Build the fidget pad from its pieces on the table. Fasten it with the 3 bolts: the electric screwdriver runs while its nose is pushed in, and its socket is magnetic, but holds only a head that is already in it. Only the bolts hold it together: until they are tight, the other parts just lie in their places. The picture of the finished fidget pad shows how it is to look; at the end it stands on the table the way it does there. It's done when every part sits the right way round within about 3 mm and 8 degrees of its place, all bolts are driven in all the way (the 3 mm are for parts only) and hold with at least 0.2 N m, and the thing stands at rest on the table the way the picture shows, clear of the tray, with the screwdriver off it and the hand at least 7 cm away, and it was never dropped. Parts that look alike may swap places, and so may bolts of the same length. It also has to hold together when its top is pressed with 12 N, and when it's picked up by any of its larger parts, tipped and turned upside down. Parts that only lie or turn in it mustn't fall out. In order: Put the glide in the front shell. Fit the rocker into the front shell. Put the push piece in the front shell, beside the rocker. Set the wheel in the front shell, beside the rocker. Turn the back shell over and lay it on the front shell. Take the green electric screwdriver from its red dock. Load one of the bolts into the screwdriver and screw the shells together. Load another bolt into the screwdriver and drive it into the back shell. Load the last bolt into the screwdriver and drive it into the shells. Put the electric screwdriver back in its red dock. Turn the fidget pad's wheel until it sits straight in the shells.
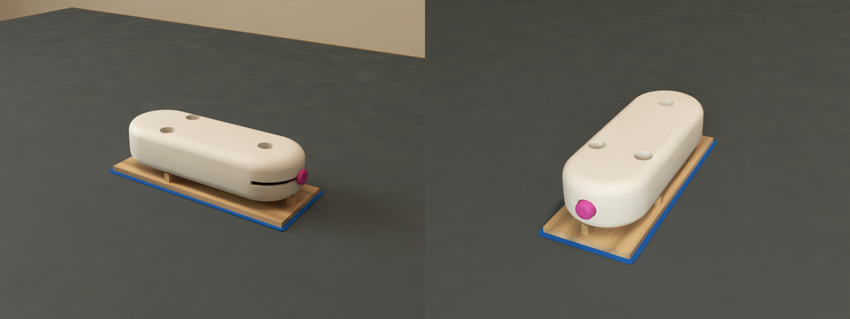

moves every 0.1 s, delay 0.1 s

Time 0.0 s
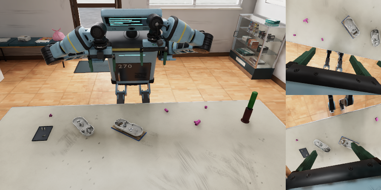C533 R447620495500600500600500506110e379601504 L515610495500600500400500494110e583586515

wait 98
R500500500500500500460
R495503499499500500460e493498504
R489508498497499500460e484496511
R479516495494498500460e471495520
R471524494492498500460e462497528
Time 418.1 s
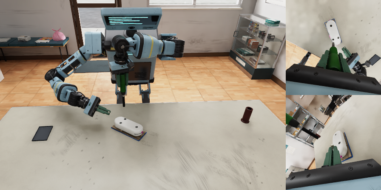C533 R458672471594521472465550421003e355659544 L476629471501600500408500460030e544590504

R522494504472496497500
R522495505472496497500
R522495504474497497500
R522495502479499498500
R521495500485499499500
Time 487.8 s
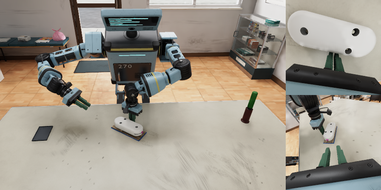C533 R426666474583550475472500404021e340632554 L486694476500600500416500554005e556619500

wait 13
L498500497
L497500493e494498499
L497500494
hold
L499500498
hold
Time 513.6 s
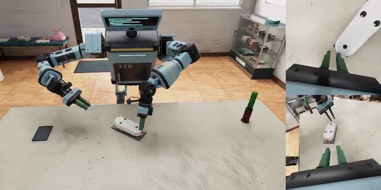C533 R426666474583550475472500404021e340632554 L500681446488596473519529594019e564597504

L512504500513519490500
L510503501513519491500
L508503500510515493500
L505502500507510496500
L504501499504505498500
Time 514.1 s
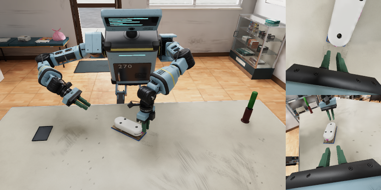C533 R426666474583550475472500404021e340632554 L506683446499600497551503586019e557605501

hold
hold
hold
L500500500
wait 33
L499501501
L499503501
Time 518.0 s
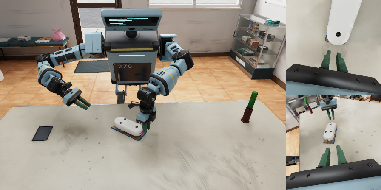C533 R426666474583550475472500404021e340632554 L506683446500600500553500585019e556606501

L497506502
L496508502
L495510502e495502499
L496511502
L496510503
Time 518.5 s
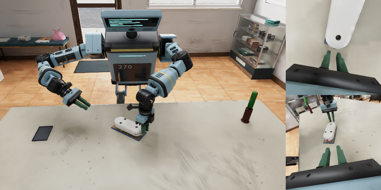C533 R426666474583550475472500404021e340633554 L504688447500600500553500585019e554608501

L497506501
L499505501
L500503500
hold
hold
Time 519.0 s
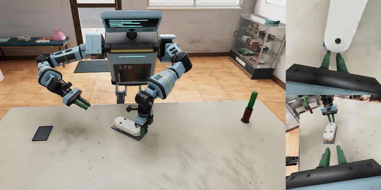C533 R426666474583550475472500404021e340633554 L503690448500600500553500585019e554609500

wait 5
L499500500
L498500501
L498501501
L498501501
L498501501
hold
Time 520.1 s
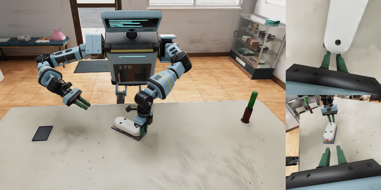C533 R426666474583550475472500404021e340633554 L503691448500600500553500585019e553609500

L499500501
L499500501
L500500500
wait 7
L500500500500500500493
hold
hold
L500501500500500500497
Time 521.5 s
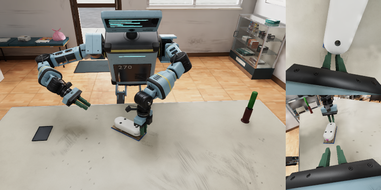C533 R426666474583550475472500404021e340633554 L503691448500600500553500585013e553609500

hold
hold
L500501500500500500496
L500501500500500500509
hold
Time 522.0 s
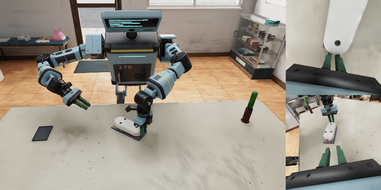C533 R426666474583550475472500404021e340633554 L503691448500600500553500585013e553610500

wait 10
L501501499
L502500499
L502500499
L503500498
hold
hold
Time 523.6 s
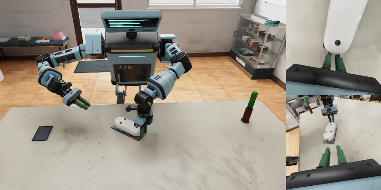C533 R426666474583550475472500404021e340633554 L503691448500600500553500585013e553610500

hold
hold
hold
hold
hold
L503499498
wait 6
L503499498499500499514
L503499498499500499506
hold
L500500500500500500500
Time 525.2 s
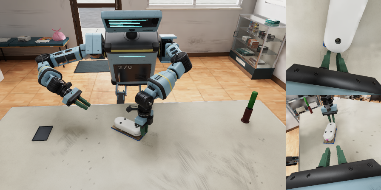C533 R426666474583550475472500404021e340633554 L504691448501600499553500585019e554610500

hold
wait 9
L501498499
L502495499
L503491499
L504489499
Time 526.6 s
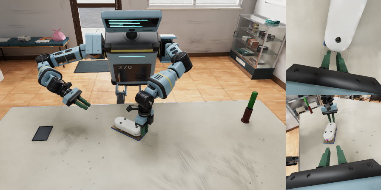C533 R426666474583550475472500404021e340633554 L504689447501600499553500585019e554609500

L504488498
L503488497
L502490497
L502494498
hold
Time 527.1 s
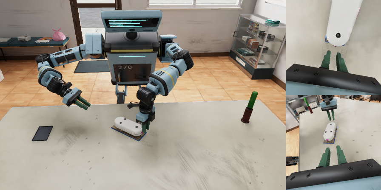C533 R426666474583550475472500404021e340633554 L506683446501600499553500585019e556606501

hold
L500500500
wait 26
L499499501
L494497504
L488493507
L479489512e490489501
Re500500500 L471486517
